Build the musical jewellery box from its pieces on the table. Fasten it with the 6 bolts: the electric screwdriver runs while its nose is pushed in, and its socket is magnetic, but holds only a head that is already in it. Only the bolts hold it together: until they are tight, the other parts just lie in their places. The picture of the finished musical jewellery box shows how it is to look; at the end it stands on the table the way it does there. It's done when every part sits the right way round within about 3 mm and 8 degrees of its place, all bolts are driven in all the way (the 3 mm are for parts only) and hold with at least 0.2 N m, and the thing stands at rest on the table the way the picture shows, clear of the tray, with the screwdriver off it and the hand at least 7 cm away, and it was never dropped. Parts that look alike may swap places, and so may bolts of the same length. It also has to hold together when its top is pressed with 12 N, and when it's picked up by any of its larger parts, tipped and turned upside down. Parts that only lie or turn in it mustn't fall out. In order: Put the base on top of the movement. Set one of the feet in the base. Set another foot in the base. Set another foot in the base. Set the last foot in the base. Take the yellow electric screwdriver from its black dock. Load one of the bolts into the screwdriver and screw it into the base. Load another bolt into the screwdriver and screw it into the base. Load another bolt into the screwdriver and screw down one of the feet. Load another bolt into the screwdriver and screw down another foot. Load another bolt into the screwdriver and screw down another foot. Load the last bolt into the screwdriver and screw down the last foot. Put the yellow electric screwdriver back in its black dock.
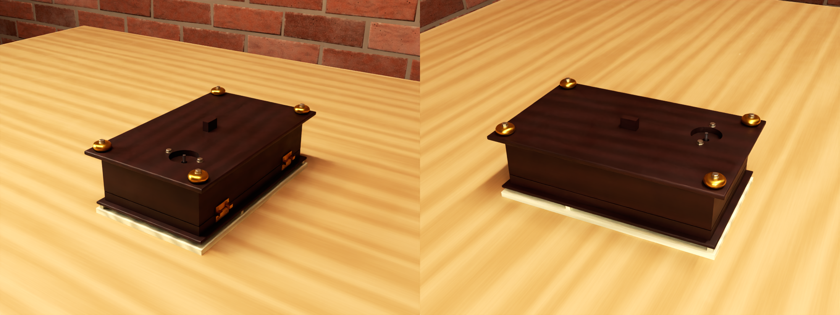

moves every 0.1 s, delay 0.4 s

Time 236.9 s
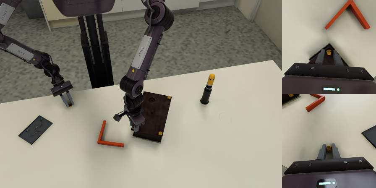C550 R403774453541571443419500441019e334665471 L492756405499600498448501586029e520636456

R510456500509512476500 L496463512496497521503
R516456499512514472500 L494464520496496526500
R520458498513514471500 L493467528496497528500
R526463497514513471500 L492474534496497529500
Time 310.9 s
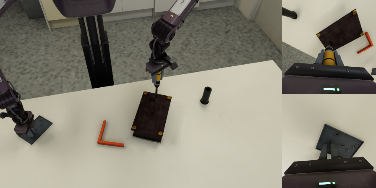C550 R362774406500600500504500600011e337646448 L520719448500600500423500437030e564621500

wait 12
L500500501
L499501501
L499501501
L500501501
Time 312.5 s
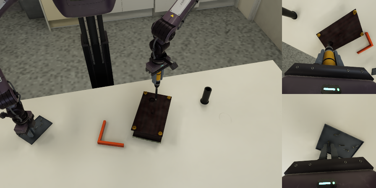C550 R362774406500600500504500600011e337646448 L520719448500600500423500437030e564621500

L500501501
hold
L500500501
L500500501
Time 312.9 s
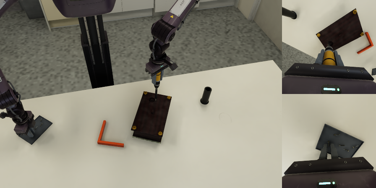C550 R362774406500600500504500600011e337646448 L520720448500600500423500437030e564621499

L500501501
L500501501
L500502502
L500503502
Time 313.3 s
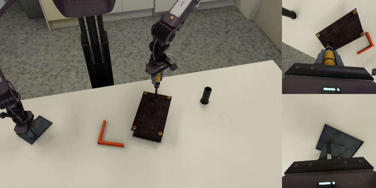C550 R362774406500600500504500600011e337646448 L520721448500600500423500437030e564621499

L500502501
L500501501
hold
hold
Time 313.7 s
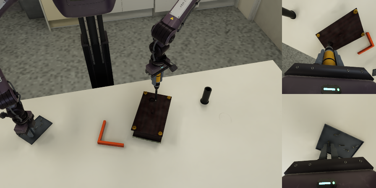C550 R362774406500600500504500600011e337646448 L520722448500600500423500437030e564622499

L500499501
hold
hold
hold
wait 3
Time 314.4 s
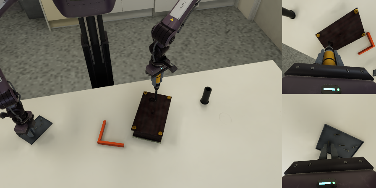C550 R362774406500600500504500600011e337646448 L520723448500600500423500437030e564622499

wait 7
L500500501
L500502501
L500505502
L500506502
hold
L500504501
hold
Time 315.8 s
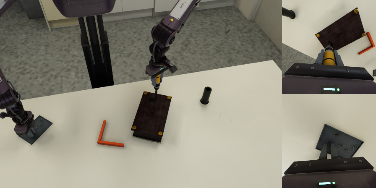C550 R362774406501600500504500600011e337646448 L520724448500600500423500437030e563622498

L500505502
hold
hold
hold
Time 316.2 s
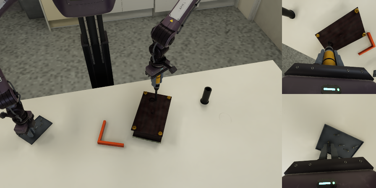C550 R362774406501600500504500600011e337646448 L520724447500600500423500436030e563623498

hold
hold
Le499516505
L500505502
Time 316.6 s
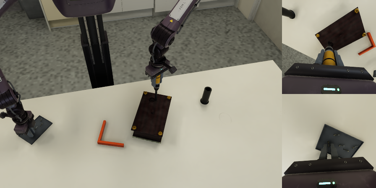C550 R362774406501600500504500600011e337646448 L520724448500600500423500436030e563623498

L501506502
hold
hold
hold
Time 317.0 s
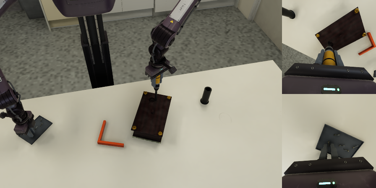C550 R362774406501600500504500600011e338646448 L520724448501600500423500437030e563626499

hold
hold
L500506502
hold
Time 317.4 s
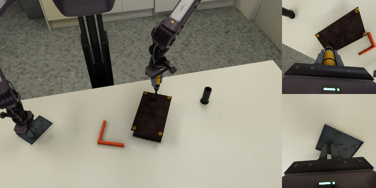C550 R362774406501600500504500600011e338646448 L520724447500600500423500437030e563626499

hold
hold
hold
hold
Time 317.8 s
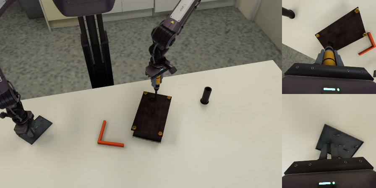C550 R362774406501600500504500600011e338646448 L520725448500600500423500437030e563626499

hold
hold
hold
L501506502
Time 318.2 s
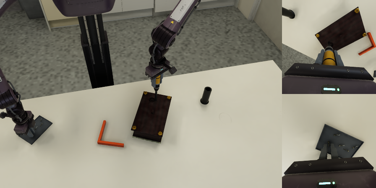C550 R362774406501600500504500600011e338646448 L520725447500600500423500437030e563626499

hold
R501502500
R501505499 L500505502
R501505499
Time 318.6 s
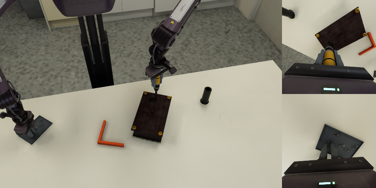C550 R362774406501600500504500600011e338646448 L520725447500600500423500437030e563626499

R501503500 L500505502
R501502501
R500502501 L500505502
hold
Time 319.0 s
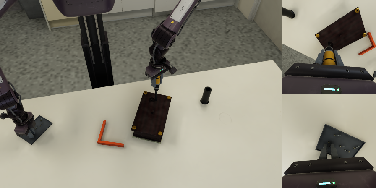C550 R362776406501600500504500600011e339647447 L520725448500600500423500436030e563627499

L500506502
hold
R500501501500500500489
hold
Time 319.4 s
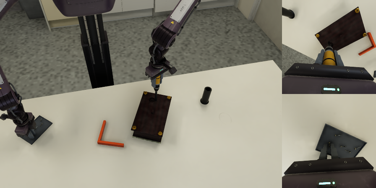C550 R362776406501600500504500600011e340648447 L520725448500600500423500436030e563627499

hold
hold
hold
R500501501
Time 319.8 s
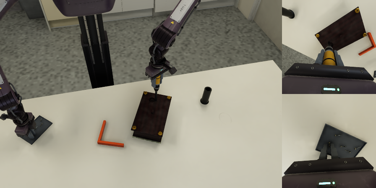C550 R362776406501600500504500600011e340648447 L520725448500600500423500436030e563627499

hold
L500506502
hold
hold
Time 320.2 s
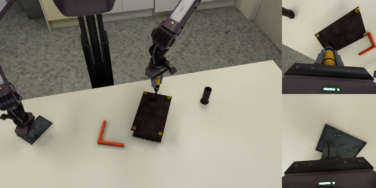C550 R362776406501600500504500600002e340648447 L520726448500600500423500436030e563627499

hold
hold
hold
hold
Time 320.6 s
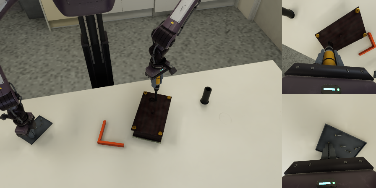C550 R362776406501600500504500600002e340648447 L520726448500600500423500436030e563627499

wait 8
R500498501 L500504502
R500491501 L500500501
R502481501500497499500 L500495501
R504470502500488497500 L500488502
R507465502499479495500 L499482502
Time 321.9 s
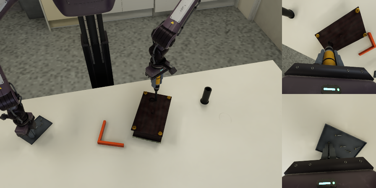C550 R362776406501600500504500600002e339648447 L520726448500600500423500436030e563627499

R510468503497471492500 L497478501500501500500
R513474504496466491500 L493478497500503501500
R517478503495464490500 L486480492500506504500
R520481503494464490500 L480483487500509506500
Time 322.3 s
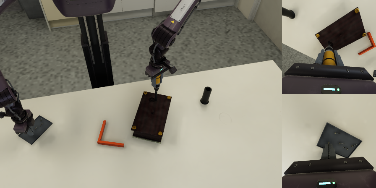C550 R364766406504600500491501600002e332640449 L520722447500600500423500437030e564625501

R523485505492465491500e496489501 L475487485500512508500
R525487506490465491500 L471490484500515509500
R526488506489465491500 L470492483499515509500
R527491506488466491500 L470494483498515509500
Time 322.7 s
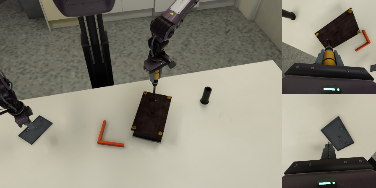C550 R370755407518598499443511581002e327633453 L516713445496600500419497442030e563623498

R528493506486466491500 L470496483497515510500e490501480
R528494506485466492500e503500497 L470498484497514510500
R528495506484467492500 L470498484497514510500
R528497506483468491500 L470498484496514510500
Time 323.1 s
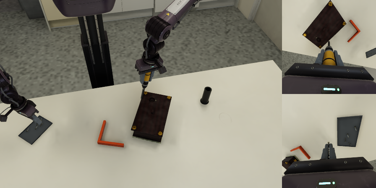C550 R382749409532595497413531537002e325630453 L503709437483599502409485461030e559624490

R528498506481468492500 L471499484496514510500
R528497506480469492500 L471499483495514510500
R528498506479470492500e508504491 L470501484494513510500
R528499505478471492500 L470501484494513510500
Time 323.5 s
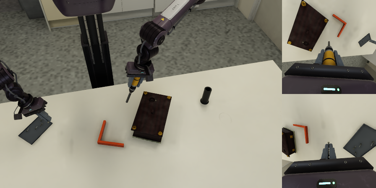C550 R394747411546589496412544481002e326630453 L489709429469595503406469484030e555625482

R527499505476472492500 L470502485494513510500
R528500506475472493500 L470503485493512509500
R530501505475473493500e512515494 L471506488494510508500
R532504505477477494500 L474508491496508506500
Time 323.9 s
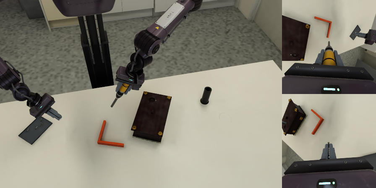C550 R407747413559581494440539431002e329632450 L475710421455589504411455506030e549628474

R532509504483485495500 L480510495497504504500
R529511502491492497500 L485511499498501502500
R522510501496497499500 L492509501
R514507500 L496505501
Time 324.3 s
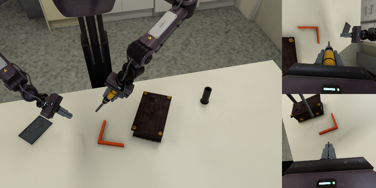C550 R420747415570571493478512403002e334638447 L462712414445583506420445526030e541632468

R506503501500500501500
R501500501
hold
hold
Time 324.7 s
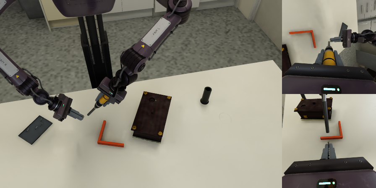C550 R431752416574567492490500401002e341644444 L456717412443582505422444529030e538635466

hold
hold
hold
L500499502
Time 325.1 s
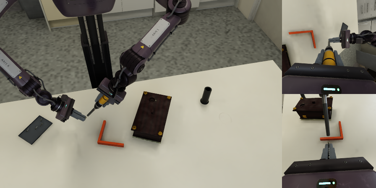C550 R432753415573568493490500401002e341644444 L456717413443582505422444529030e538635466

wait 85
L499502503
L497505503
L496506503
L496505502
L497504502
L498503502
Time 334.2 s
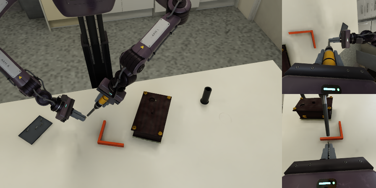C550 R432753415573568493490500401002e341644444 L455718413443582505422444529030e537636466

L498502501
L499501501
L499500502
L500500502
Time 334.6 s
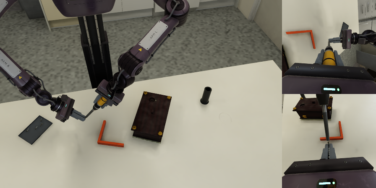C550 R432753415573568493490500401002e341644444 L453721413443582505422444529030e536637466

L500499501
L501499500
hold
L502500502
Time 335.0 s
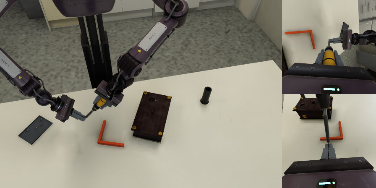C550 R432753415573568493490500401002e341644444 L452722413443582505422444529030e535638465

L502499503
L501499504
L499498503
L498497502
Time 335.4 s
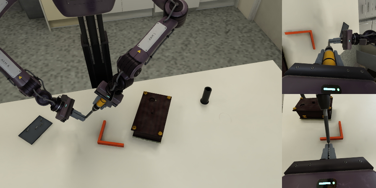C550 R432753415573568493490500401002e341644444 L452722413443582505422444529030e535638465

L498497501
L499498500
L500500500
L501501501500499500500
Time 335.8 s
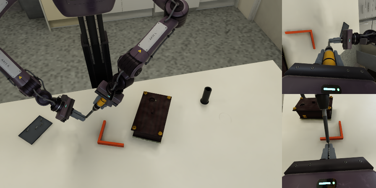C550 R432753415573568493490500401002e341644444 L452722414443582505422444529030e536638465

L501501502502496500500
L501500502506491499500
L500500502512482499500
R501498501 L500500502518475498500
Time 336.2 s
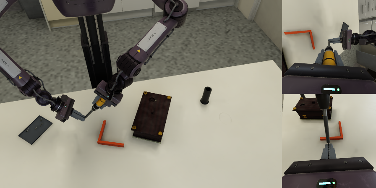C550 R431753415573568493490500401002e341644444 L452722413443582505422444529030e535638465

L500500502520471498500
L499499502520470498500
L500499502521470498500
L500499502521471498500
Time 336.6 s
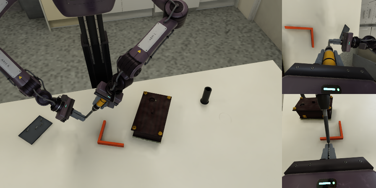C550 R431753415573568493490500401002e341644444 L452723414443582505418443504030e535640466

L500499502519474499500
L500499502515479499500
L500499502505493500500
L500499502496507501500
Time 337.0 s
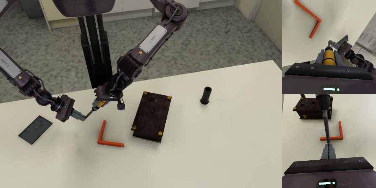C550 R432753415573568493490500401002e341644444 L452723414444582505427453450030e534645468

L501499501494509501500
hold
L501499502499502500500
hold
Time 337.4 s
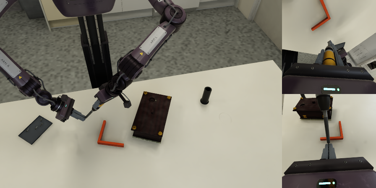C550 R432753415573568493490500401001e341644444 L452723414443582505439463430030e534646468

hold
hold
hold
hold
